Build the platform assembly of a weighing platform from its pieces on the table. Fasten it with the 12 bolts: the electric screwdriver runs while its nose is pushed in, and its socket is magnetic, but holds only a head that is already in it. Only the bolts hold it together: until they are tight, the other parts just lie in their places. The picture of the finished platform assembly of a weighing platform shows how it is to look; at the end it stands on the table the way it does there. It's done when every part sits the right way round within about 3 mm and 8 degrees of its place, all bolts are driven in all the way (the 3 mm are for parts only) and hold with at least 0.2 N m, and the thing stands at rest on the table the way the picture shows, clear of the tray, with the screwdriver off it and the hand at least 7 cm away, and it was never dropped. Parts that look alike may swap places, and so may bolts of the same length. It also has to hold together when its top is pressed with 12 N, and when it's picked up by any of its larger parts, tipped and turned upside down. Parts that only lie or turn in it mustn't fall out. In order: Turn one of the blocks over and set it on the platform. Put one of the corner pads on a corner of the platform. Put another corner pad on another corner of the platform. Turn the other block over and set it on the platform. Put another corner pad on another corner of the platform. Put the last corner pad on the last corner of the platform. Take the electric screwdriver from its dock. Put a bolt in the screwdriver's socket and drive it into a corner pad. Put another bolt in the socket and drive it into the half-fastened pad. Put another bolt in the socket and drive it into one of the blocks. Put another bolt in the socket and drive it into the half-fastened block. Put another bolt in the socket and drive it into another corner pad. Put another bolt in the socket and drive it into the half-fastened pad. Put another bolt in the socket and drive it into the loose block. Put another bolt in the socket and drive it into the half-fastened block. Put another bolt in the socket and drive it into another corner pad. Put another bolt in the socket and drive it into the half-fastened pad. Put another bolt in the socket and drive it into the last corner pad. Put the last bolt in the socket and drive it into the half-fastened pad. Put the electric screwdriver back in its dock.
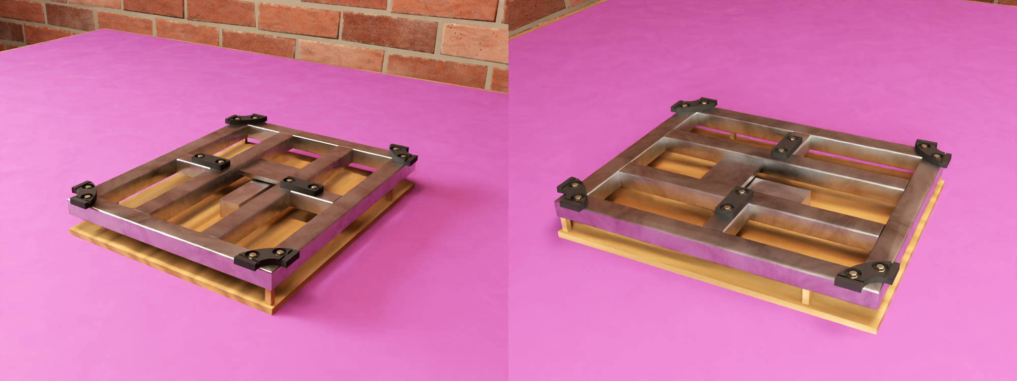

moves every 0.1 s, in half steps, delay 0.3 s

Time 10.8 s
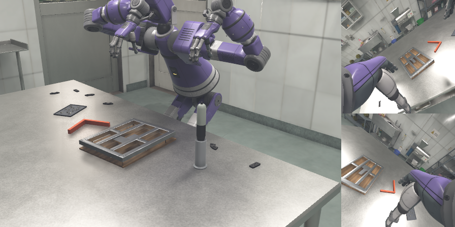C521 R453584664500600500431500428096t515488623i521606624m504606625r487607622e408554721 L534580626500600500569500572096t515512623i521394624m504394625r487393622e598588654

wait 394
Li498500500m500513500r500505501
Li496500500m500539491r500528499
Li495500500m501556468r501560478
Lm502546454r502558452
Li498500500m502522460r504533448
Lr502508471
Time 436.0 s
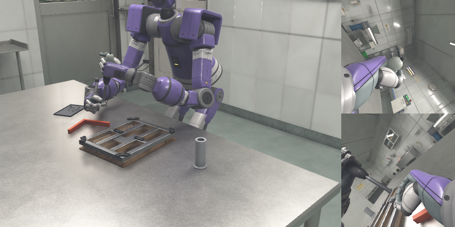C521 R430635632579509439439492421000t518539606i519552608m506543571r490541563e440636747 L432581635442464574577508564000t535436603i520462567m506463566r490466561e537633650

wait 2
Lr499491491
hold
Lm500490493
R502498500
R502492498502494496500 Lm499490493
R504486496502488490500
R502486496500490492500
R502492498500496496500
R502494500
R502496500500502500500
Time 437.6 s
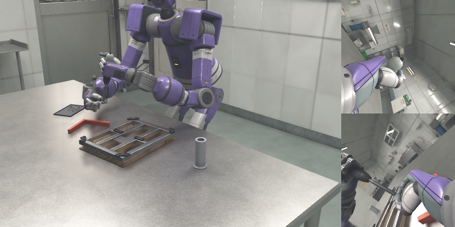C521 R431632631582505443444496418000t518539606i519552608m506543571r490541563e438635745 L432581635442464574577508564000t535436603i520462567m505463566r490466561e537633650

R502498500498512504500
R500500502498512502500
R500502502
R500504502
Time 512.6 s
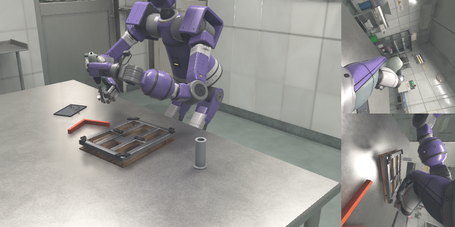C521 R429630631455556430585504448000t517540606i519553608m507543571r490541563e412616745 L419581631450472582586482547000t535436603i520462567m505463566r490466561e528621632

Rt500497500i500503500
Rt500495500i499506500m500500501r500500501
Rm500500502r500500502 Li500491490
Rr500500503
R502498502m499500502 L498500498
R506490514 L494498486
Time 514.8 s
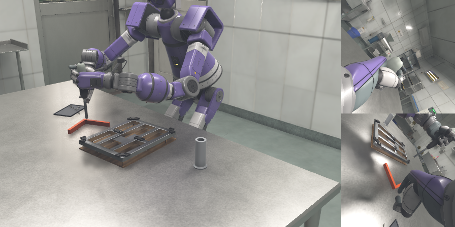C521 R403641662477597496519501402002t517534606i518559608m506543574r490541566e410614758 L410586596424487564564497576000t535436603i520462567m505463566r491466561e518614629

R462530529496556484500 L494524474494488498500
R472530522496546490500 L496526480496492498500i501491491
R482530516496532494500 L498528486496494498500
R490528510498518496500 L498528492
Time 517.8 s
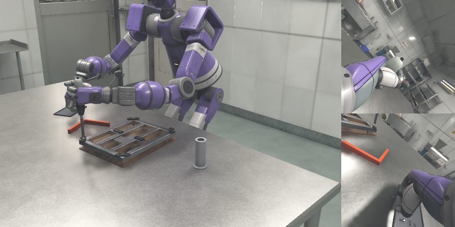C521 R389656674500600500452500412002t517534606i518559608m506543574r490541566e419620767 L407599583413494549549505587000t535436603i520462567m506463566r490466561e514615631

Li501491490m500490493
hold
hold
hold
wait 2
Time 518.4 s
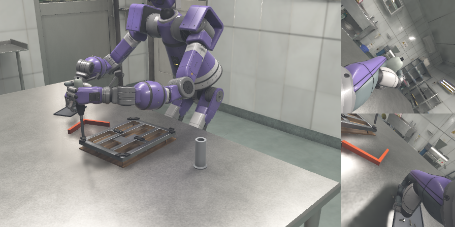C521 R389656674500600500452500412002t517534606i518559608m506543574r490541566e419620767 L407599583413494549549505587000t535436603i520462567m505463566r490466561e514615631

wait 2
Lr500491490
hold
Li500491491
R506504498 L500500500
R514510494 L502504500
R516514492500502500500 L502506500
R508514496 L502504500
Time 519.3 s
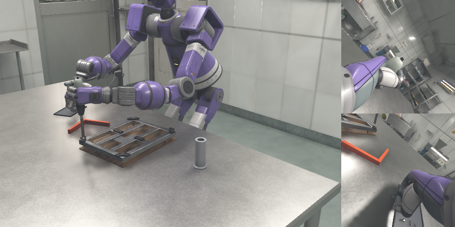C521 R389656674500600500452500412002t517534606i518559608m506543574r490541566e419620767 L407599583413494549549505587000t535436603i520462567m505463566r491466561e514615631

R502514500 L500504500i501491490
R500512500 L500504500
R500508500 L500504500
L500504500m501490492r499491491
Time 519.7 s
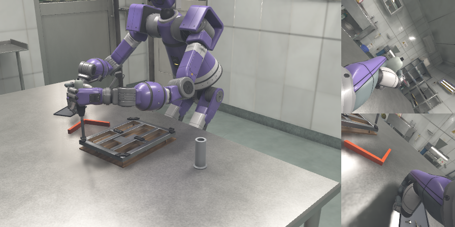C521 R391658673500600500452500413002t517534606i518559608m506543574r490541566e420622766 L407600583413494549549505587000t535436603i520462567m505463566r491466561e514616632

hold
hold
Rt500504500i500495500 Li502491490
hold
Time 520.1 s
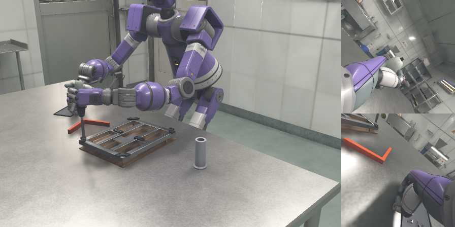C521 R391660673500600500451500413002t517534606i518559608m506543574r490541566e421622766 L407601583413495549549505587000t535436603i520462567m505463566r491466561e513616632

Rt500504500i500495500
Ri500495500 Lm499490493
hold
Rt500503500i500497500
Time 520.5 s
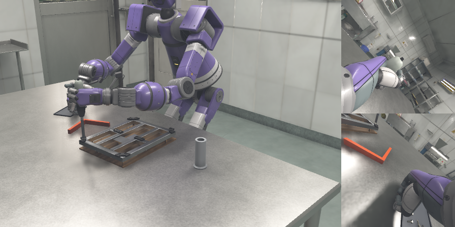C521 R391660673500600500451500413000t517537606i519556608m506543574r490541566e421622766 L407601583413495549549505587000t535436603i520462567m506463566r491466561e513616632

Rt500504500
Rt500500499 Li501491491
Rt500500499i500498499m500501499r500500499
Rm500501498r500500498
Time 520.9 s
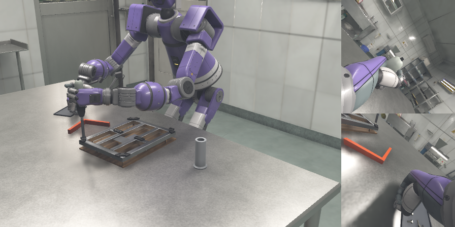C521 R391660673500600500451500413000t517539607i519553608m506543573r490541566e421622766 L407601583413495549549505587000t535436603i520462567m505463566r491466561e513616632

Ri501497499r500500497
Rm500500498
Rt500501499 Li500491490
Ri500498499
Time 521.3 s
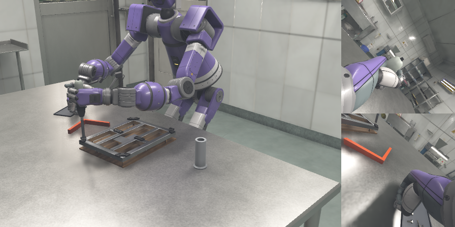C521 R391660673500600500451500413000t517539606i519553608m506543573r490541565e421622766 L407601583413495549549505587000t535436603i520462567m505463567r491466561e513616632

hold
Lr499491490
Rt501502500
hold
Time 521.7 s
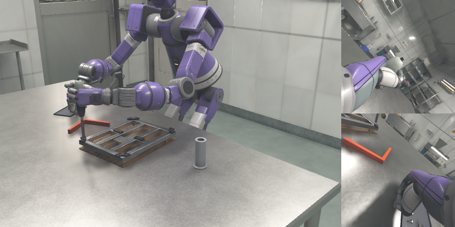C521 R391660673500600500451500413000t517539606i520552608m506544570r490541563e421622766 L407601583413495549549505587000t535436603i520462567m505462567r491466561e514616632

hold
hold
Li501491490
hold
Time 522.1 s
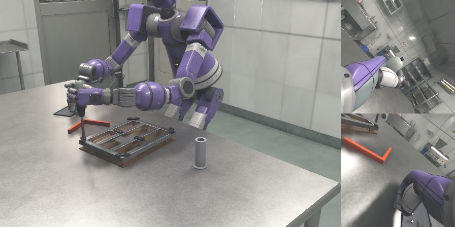C521 R391660673500600500451500413000t517539606i519552608m506544570r490541563e421622766 L407601583413495549549505587000t535436603i520462567m505463567r490466561e514616632

hold
hold
hold
hold
Li502491491m500490492
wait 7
Li501491490
hold
hold
hold
hold
L500500500i500491491
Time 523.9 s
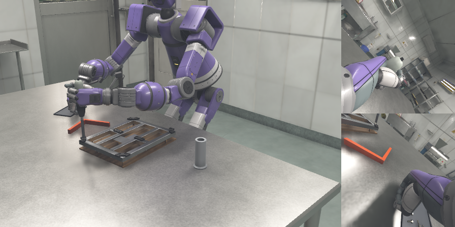C521 R391660673500600500451500413000t518539607i519552608m506544570r490541563e421622766 L407601583413495549549505587000t535436603i520462567m505463566r491466561e513616632

L500496500
L500494500
L500492500
L500492500
hold
Li501491490
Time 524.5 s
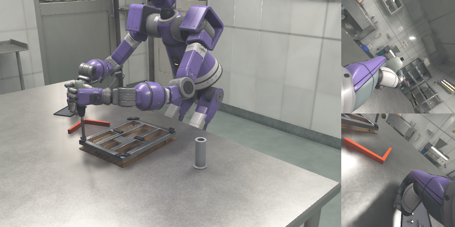C521 R391660673500600500451500413000t518539607i519552608m506544570r490541563e421622766 L407600583413495549549504587000t535436603i520462567m505463566r490466561e514616632

hold
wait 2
Li502491491
hold
hold
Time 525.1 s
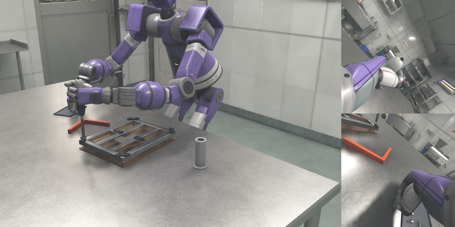C521 R391660673500600500451500413000t518539607i519552608m506544570r490541563e421622766 L407600583413494549549505587000t535436603i520462567m505463566r490466561e514616632

hold
hold
Rt500502499
hold
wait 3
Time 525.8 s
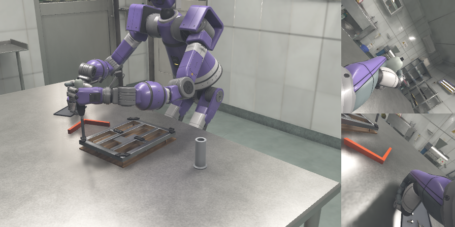C521 R391660673500600500451500413000t518539606i519552608m506544570r490541563e421622766 L407600583413494549549505587000t535436603i520462567m505463566r490466561e514616632

Li501491490m501490493
hold
hold
Lm500490493
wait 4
Li500491491m499490493
hold
hold
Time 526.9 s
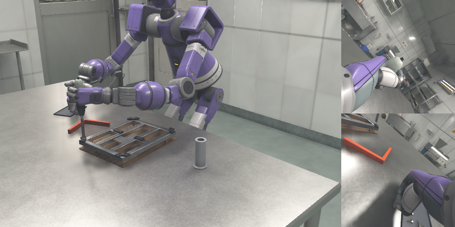C521 R391660673500600500451500413000t518539606i519552608m506544570r490541563e421622766 L407600583413494549549505587000t535436603i520462567m506463567r490466561e514616632

hold
hold
Li501491490
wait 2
Lm500490492
hold
Li502491490
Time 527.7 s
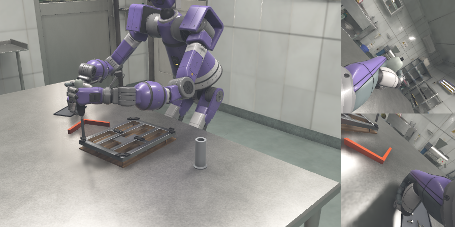C521 R391660673500600500451500413000t518539606i519552608m506544570r490541563e421622766 L407600583413494549549505587000t535436603i520462567m505462567r490466561e514616632

Lr499491491
hold
hold
hold
Lm501490493
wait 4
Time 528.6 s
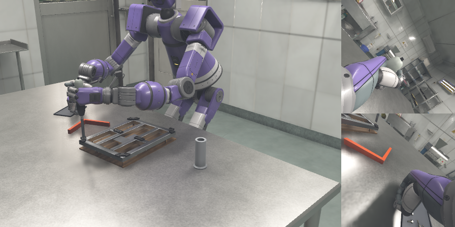C521 R391660673500600500451500413000t518539606i519552608m506544570r490541563e421622766 L407600583413494549549505587000t535436603i520462567m506463566r490466561e514616632

Li501491491
Lm499490492
hold
L500500500
L500502500
L500504500
L500504500
L500504500m500490493
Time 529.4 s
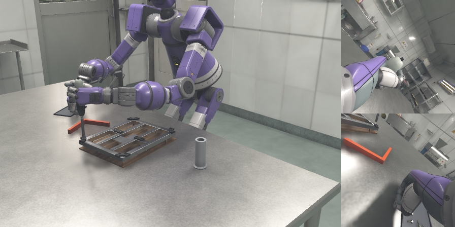C521 R391660673500600500451500413000t518539606i519552608m506544570r490541563e421622766 L407600583413494549549505587000t535436603i520462567m505463566r490466561e514616632

L498506500r500491491
hold
hold
hold
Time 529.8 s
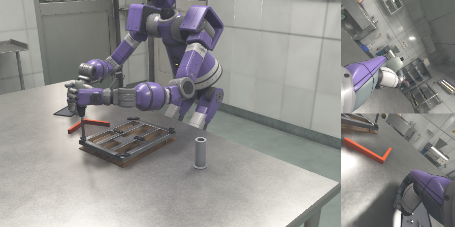C521 R391660673500600500451500413000t518539606i519552608m506544570r490541563e421622766 L407601583413494549549505587000t535436603i520462567m505463566r490466561e514616632

hold
Li500491490
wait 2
R500498500 L500500500
R500484500 L500504500r499491490
R502468498500496500500 L500510500i501491490
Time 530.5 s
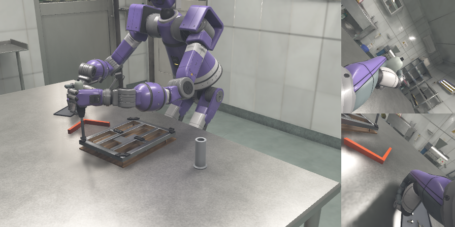C521 R391660673500600500451500413000t518539606i519552608m506544570r490541563e421622766 L407601583413494549549505587000t535436603i520462567m505462567r491466561e513616632

R504456494500486500500 L498514502
R510452490502472502500 L496516502
R520448478502456504500 L498516500
R530454466502444504500
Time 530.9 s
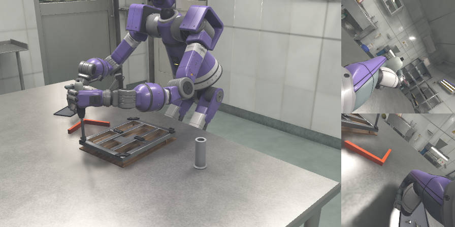C521 R392657672500600500452500412000t518539606i519552608m506544570r490541563e420622766 L407602583413494549549505587000t535436603i520462567m505463567r491466561e513616633

R537460457502436506500
R545468451500434508500 L500510500i502491490
R549476447498434510500
R549482449496434512500
